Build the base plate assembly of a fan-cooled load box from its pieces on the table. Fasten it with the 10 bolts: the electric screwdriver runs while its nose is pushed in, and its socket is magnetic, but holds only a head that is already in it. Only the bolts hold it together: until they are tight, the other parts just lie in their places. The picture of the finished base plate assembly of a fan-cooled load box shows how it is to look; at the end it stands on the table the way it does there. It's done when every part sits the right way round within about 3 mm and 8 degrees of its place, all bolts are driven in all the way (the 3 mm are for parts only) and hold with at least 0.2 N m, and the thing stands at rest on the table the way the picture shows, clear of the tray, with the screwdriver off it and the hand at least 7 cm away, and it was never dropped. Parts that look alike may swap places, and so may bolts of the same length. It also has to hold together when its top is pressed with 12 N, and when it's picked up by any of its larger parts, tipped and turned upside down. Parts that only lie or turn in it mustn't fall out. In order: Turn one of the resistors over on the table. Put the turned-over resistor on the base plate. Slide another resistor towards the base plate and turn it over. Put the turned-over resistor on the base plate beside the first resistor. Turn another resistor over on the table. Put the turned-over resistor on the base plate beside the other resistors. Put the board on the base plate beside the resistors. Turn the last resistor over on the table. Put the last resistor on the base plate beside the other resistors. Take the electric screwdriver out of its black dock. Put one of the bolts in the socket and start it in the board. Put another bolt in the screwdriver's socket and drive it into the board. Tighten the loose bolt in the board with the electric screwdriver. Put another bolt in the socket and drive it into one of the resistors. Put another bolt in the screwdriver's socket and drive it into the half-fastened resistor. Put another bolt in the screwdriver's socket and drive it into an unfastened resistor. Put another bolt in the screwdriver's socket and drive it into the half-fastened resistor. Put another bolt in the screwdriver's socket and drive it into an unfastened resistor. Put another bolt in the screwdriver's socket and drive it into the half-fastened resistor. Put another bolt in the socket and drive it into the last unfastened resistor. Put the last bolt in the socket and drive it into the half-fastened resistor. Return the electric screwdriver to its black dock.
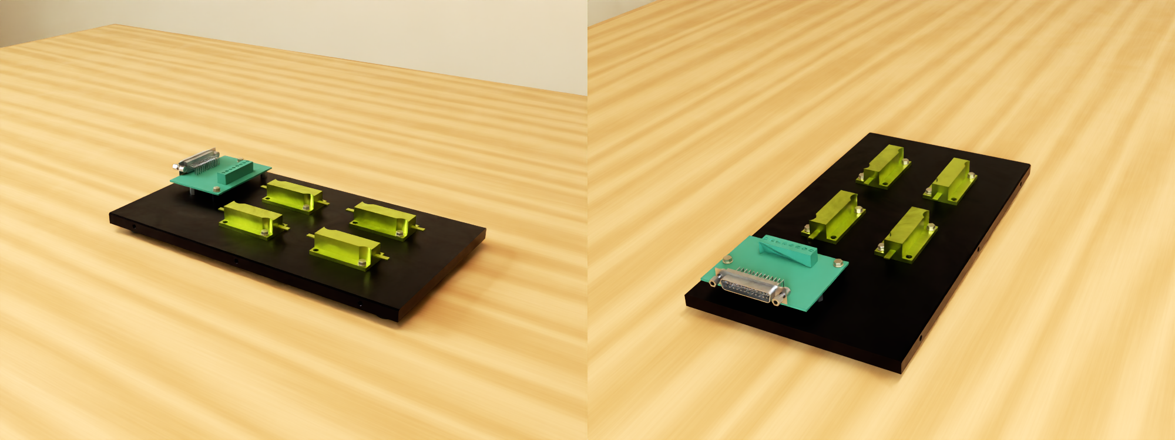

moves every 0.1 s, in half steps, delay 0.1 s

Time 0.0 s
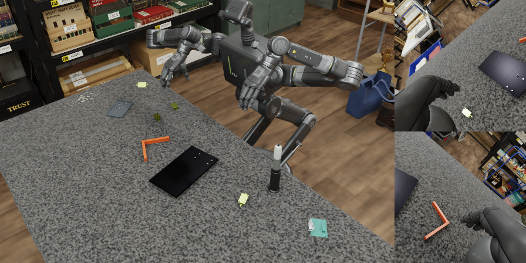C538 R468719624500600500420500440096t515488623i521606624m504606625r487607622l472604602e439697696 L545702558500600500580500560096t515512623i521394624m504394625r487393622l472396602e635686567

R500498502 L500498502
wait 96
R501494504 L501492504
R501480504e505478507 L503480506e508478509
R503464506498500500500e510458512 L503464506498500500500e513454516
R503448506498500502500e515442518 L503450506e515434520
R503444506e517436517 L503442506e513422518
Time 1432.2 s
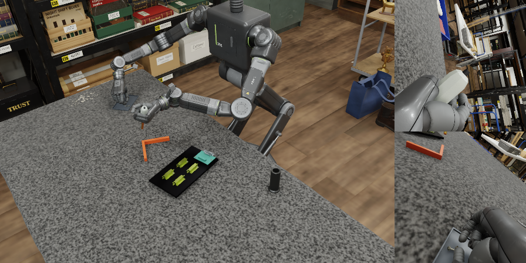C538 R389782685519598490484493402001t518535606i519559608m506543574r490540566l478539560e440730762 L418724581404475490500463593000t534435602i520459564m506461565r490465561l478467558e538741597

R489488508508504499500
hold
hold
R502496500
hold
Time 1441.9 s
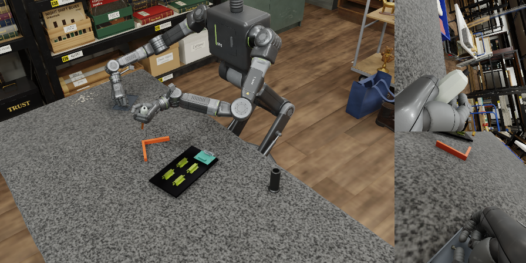C538 R391787683521598502511500401001t518535606i519559608m506543574r490540566l478539560e436730751 L418724581404475490500463593000t534435602i520459564m506461565r490465561l478467558e538741597

R504508501 Lr500492494
R504510501e498496498
R504512501
R502510502
R502512502502500500500 Lr499492494
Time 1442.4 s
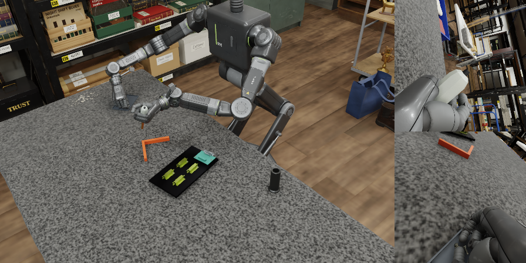C538 R391789683521598502512499401001t518535605i519559607m506543574r490540566l478539560e436730750 L418724581404475490500463593000t534435602i520459564m506461565r491465560l478467558e538741597

Rt499503501i500496501 Ll500494492
hold
Rt499503501 Lr498492494
Ri500496501
R505508503i500496501
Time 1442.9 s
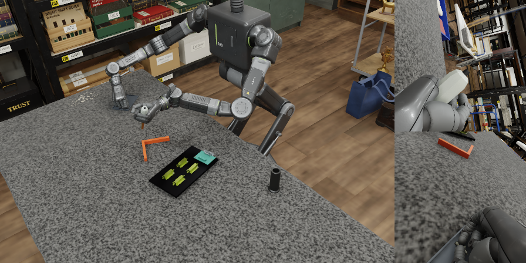C538 R391789683521598502512499401000t518538605i519555607m506543574r490540566l478539560e435730750 L418724581404475490500463593000t534435602i520459564m506461565r490465560l478467558e538741597

R505506503t499501501
R505500503t499502501i500498501
R505496505t500502499i500497499m500500499r500500499l501500499
R505490505t501503498i501497498m500500497r500500497l501500498
R505482503t501505497i501494496l501500497
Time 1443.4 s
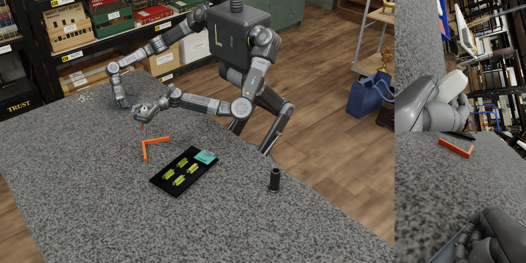C538 R391789683521598503512500401000t518539606i519552608m506543574r490541566l479539560e436730750 L418724581404475490500463593000t534435602i520459564m506461565r490465560l478467558e538741597

R504476501m500500497r500500497
R504472501t500506497i501494497m500500497r500500497l500500498
R504472499i501493496m500500497l500501498
R502470500t501507496r500501498
R500472498t501508496i502492495m500501498r500501498l500501498 Lr499492495
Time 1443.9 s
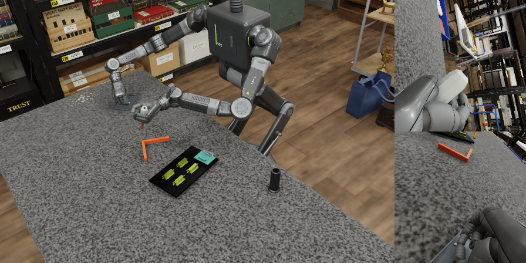C538 R392783684521598503512500401000t518539606i519552608m506543569r490540561l479539556e435728753 L418724581404475490500463593000t534435602i520459564m506461565r490465560l478467558e538741597

R500482500t501509495m500501498r500501498
Ri502491494r500501498l500501498
Rt501510495m500500498
Rt501510494i502490493r500501498
Rt501511494i502489493m500500498l500500499 Lm499492495
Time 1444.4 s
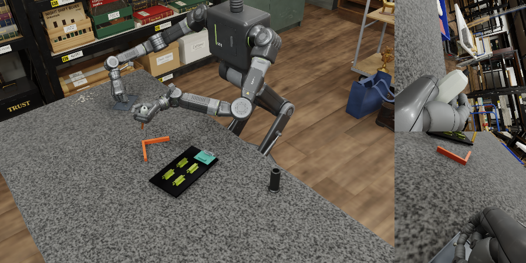C538 R391781684521598503512500401000t518540606i519552608m506544566r490542559l479541553e435727753 L418724581404475490500463593000t534435602i520459564m506461565r490465561l478467558e538741597

Rt501511493
Rt501512493i502488492
Rm500500499r500500499l500501499
Rt502513492
Ri503487491m500501499r499501498l500501499 Lr500492494
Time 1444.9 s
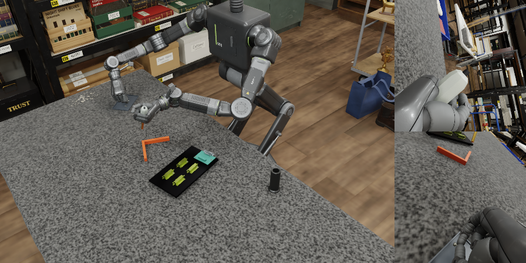C538 R391781684521598503512500401000t518540606i519552608m506544564r490542557l478541552e435727753 L418724581404475490500463593000t534435602i520459564m505461565r490465561l478467558e538741597

R502496500m500501499
R502484500l500500499
R504472497502502500500
R507472493505510493500
R512482488510520486500 Lr499492494
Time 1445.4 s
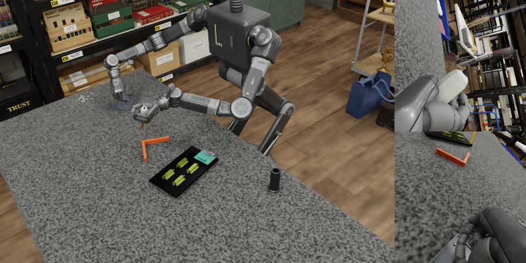C538 R391777683522598503511501401000t518540606i519552608m506545563r489543556l478542551e434727754 L418724581404475490500463593000t534435602i520459564m505461565r491465561l478467558e538741597

R515490483513528482500 Lm500492494
R517492479515532481500
R517494479515532479500 Lr498492494
R519496479513532480500 Lm500492495
R517496479513532480500
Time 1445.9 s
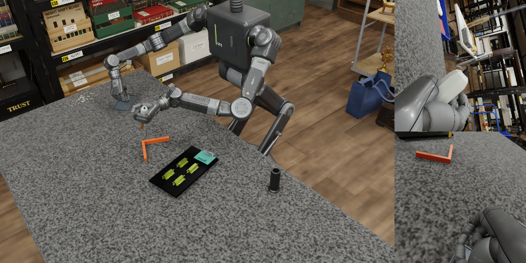C538 R395776679539592507487513402000t518540606i519552608m506545563r489543556l478542551e434726752 L418724581404475490500463593000t534435602i520459564m505461565r490465560l478467558e538741597

R514496477512532478500
R512496478510532476500
R514498477508532476500
R515496479506532477500 L499498508502502500500
R515496479504532477500 L497500521505504503500
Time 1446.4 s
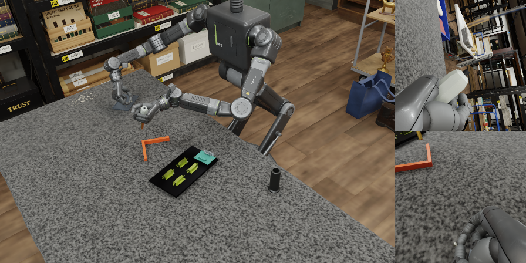C538 R399775673558582501464527411000t518540606i519552608m506545563r489543556l478542551e434727749 L418724581404475490500463593000t534435602i520459564m505461565r490465560l478467558e538741597

R515496481504532475500 L492504546511506506500
R517496483502532475500 L487506569516510510500
R517494483500532474500 L481508590518514511500e478518540
R517494483500532474500 L478508599518514513500r499492495
R517496481498532474500 L475510604520516513500
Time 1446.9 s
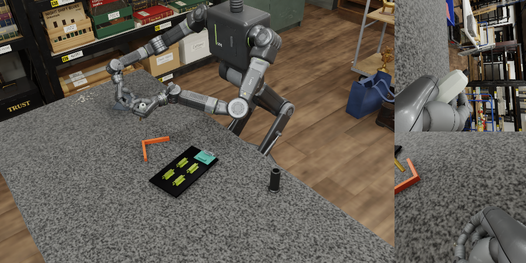C538 R403774668573567484448539424000t518540606i519552608m506545563r489543556l478542551e435730749 L414726597405468495511453588000t534435602i520459564m505461565r490465560l478467558e535744603

R517496483498532476500 L473512604520516513500e471516558
R518498485496530476500 L472514598520514513500
R518496485496528478500e511508518 L473516592516512511500e472508553
R514498489497520484500 L482520572511508506500e475500535
R511496492498512490500 L490522548e480492512
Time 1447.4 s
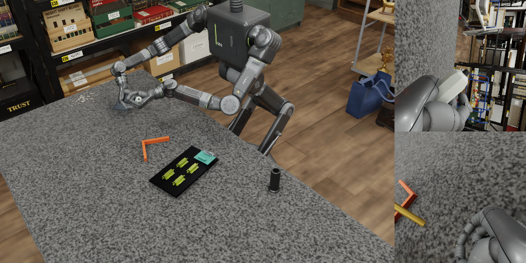C538 R407773663578551463439549438000t518540606i519552608m506545563r489543556l478542551e438733752 L407730621409458500527442577000t534435602i520459564m505461565r490465561l478467558e529748618

R505496495499506494500 L496516527e486490498
L498510514r500492494
L501502506m500491495e493492497
L503500504
hold
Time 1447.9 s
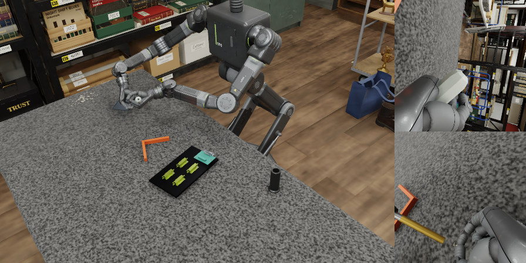C538 R408773662578548460438551440000t518540606i519552608m506545563r489543556l478542551e439734753 L406734627409458500527442576000t534435602i520459564m506461565r491465561l478467558e526747619

hold
Lr499492494
hold
Lr498492494
hold
hold
hold
hold
hold
hold
hold
hold
hold
Lr499492495l501493492
hold
hold
Lm499492495
Ll500494492
hold
hold
Lr499492494
hold
hold
hold
Ll500494492
hold
hold
Lm500492495
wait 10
Lm500492495
hold
hold
R504496499499502504500
R504496497497506507500
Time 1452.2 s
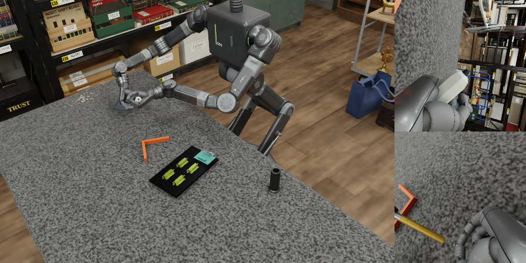C538 R408773662578548460438551440000t518540606i519552608m506545563r489543556l478542551e439734753 L406734627409458500527442576000t534435602i520459564m506461565r490465561l478467558e525747619

R504494497496510513500
R506494499495516519500 Li501493494
R508492501492522526500
R508494499491524530500
R508494497491526532500
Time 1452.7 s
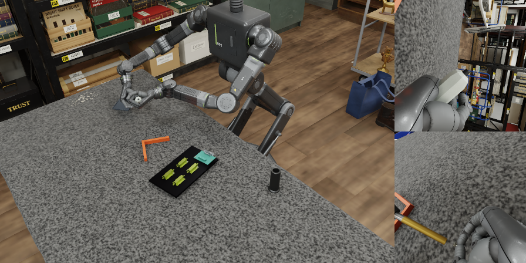C538 R408773661567555450426540445000t518540606i519552608m506545563r489543556l478542551e442734761 L406734627409458500527442576000t534435602i521459564m506461565r490465561l478467558e525747619

R508494497491526530500
R510494496491524528500
R510494496491522528500
R508494497494518523500
R506494499494512515500 Li500493493
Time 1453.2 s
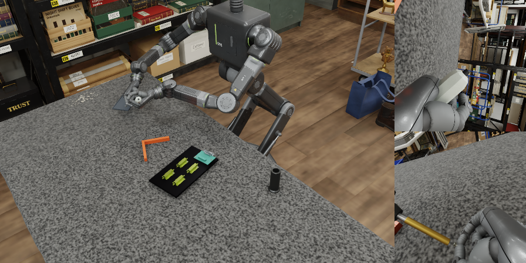C538 R408772660538565434409514461000t518540606i519552608m506545563r489543556l478542551e449736771 L406734627409458500527442576000t534435602i521459564m506461565r490465561l478467558e525747619

R504496499497506509500
hold
hold
hold
hold
hold
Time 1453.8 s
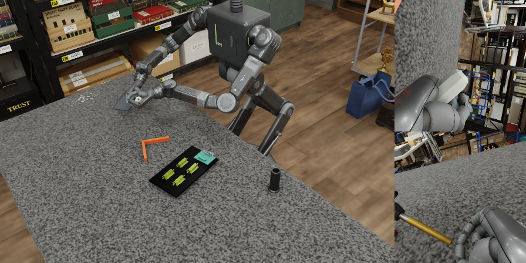C538 R408772660530566431406507466000t518540606i519552608m506545563r489543556l478542551e453738772 L406734627409458500527442576000t534435602i520459564m506461565r490465561l478467558e525747619

hold
hold
hold
hold
Li500494493
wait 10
Ll501493492
Li501494493
hold
hold
Ll500494492
hold
hold
hold
hold
hold
hold
hold
hold
Ll500494492
hold
Li500493494
hold
hold
Lm499492494
hold
hold
hold
Lm500492495
Li500494493
hold
R504496497
R503494493
R503492491498500500500
R503492491
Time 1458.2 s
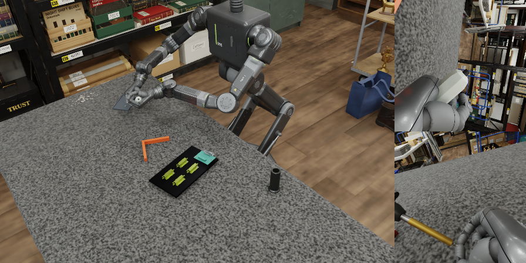C538 R408771659530566431406506466000t518540606i519552608m506545563r489543556l478542551e452738772 L406734627409458500527442576000t534435602i520459564m505461565r490465561l478467558e525747619

R505494493
R505492493
R507490493
R507488491
R506488489
